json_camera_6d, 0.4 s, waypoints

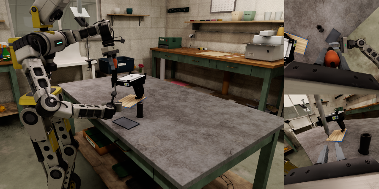R -164 51 1270, 6 -19 98, 100 3 -6, 23. L -157 -158 1202, 24 95 22, -37 30 -88, 34. Base. Camera 1336, 0 -95 -32
{"right": {"position": [-0.164, 0.051, 1.270], "rotation": [0.014, -0.982, -0.189, 0.998, 0.026, -0.057], "gripper": 0.023}, "left": {"position": [-0.157, -0.158, 1.202], "rotation": [0.900, -0.126, -0.416, -0.365, 0.299, -0.881], "gripper": 0.034}, "base": [0.000, 0.000, 0.000]}

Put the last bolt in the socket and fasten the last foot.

{"right": {"position": [-0.191, -0.016, 1.337], "rotation": [0.046, -0.983, -0.179, 0.967, 0.088, -0.238], "gripper": 0.032}, "left": {"position": [-0.174, -0.241, 1.270], "rotation": [0.961, -0.203, -0.190, -0.118, 0.319, -0.940], "gripper": 0.024}, "base": [0.000, 0.000, 0.000]}
